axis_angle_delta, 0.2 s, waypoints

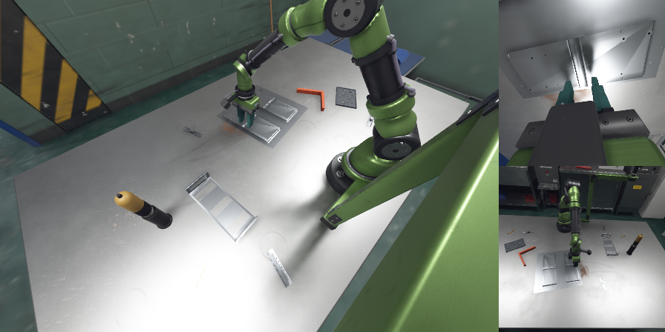R 434 118 37, 0 0 -100, -98 -18 0, 36. Camera 31 455 531, 39 -35 -85, -66 -75 0

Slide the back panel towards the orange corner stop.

position: 0.0 -0.1 -0.3; rotation: 0.00 0.00 1.00 0.5
